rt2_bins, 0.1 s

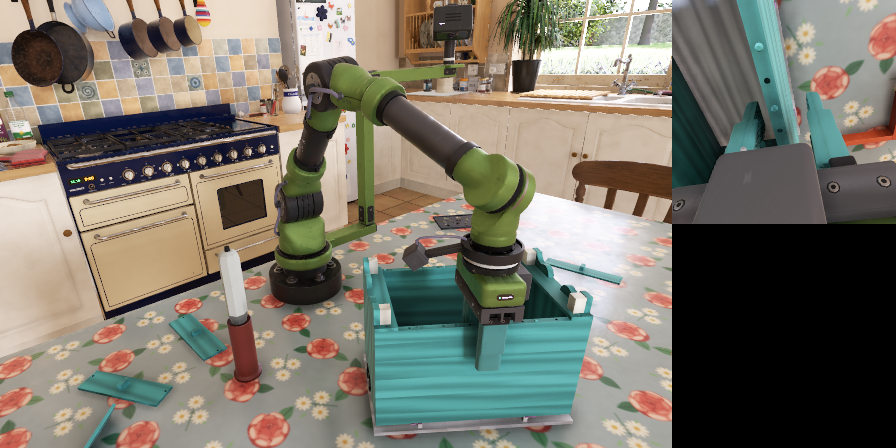R 483 -28 141, 0 0 -100, 82 -57 0, 40. Camera 718 -415 500, -75 53 -39, 59 80 -5

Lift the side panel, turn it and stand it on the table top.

0 128 128 128 128 128 128 254
